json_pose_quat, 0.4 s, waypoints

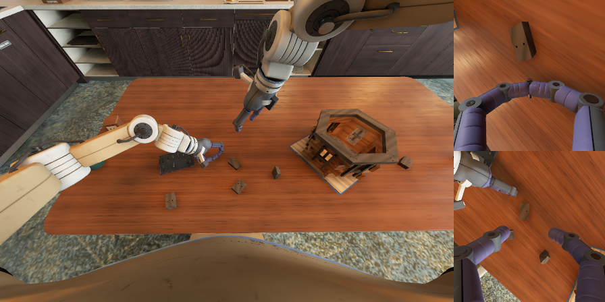R 427 -57 260, 19 19 -96, 71 -70 0, 48, tips 0 -32 146, 0 32 146. L 440 33 58, 26 -59 -77, -35 69 -64, 0, tips 0 7 130, 0 -6 130. Base. Head 0 55. Camera 95 1 587, 57 0 -82, 0 -100 0
{"right": {"position": [0.427, -0.057, 0.260], "rotation": [0.051, -0.914, -0.383, -0.126], "gripper": 0.048, "thumb": [0.000, -0.032, 0.146], "index": [0.000, 0.032, 0.146]}, "left": {"position": [0.440, 0.033, 0.058], "rotation": [0.062, -0.214, 0.916, -0.334], "gripper": 0.000, "thumb": [0.000, 0.007, 0.130], "index": [0.000, -0.006, 0.130]}, "base": [0.000, 0.000, 0.000], "head": [0.000, 0.961]}

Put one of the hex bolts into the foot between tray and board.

{"right": {"rotation": [0.050, -0.914, -0.383, -0.126], "thumb": [0.000, -0.033, 0.146], "index": [0.000, 0.033, 0.146]}, "left": {"position": [0.441, 0.005, 0.060], "rotation": [-0.026, -0.424, 0.814, -0.396], "thumb": [0.000, 0.004, 0.128], "index": [0.000, 0.002, 0.125]}, "head": [0.001, 0.961]}
